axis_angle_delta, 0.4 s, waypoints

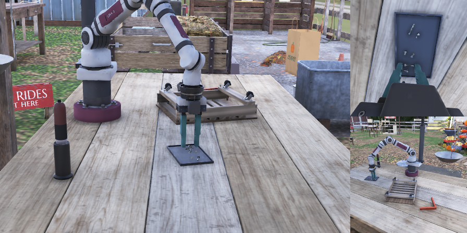R 327 -340 24, 0 0 -100, -97 -23 0, 28. Camera 271 -1607 475, 1 96 -28, 100 0 2

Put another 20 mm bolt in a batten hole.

position: 0.0 0.0 -0.9
